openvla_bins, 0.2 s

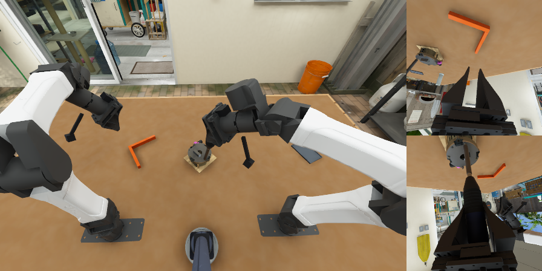R 30 4 550, -63 3 78, -61 60 -52, 37. L -337 -31 638, 38 32 87, -65 -57 50, 21. Camera 1403, 0 -66 -75

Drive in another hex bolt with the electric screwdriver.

122 124 130 121 134 123 93 128 128 128 128 128 128 70
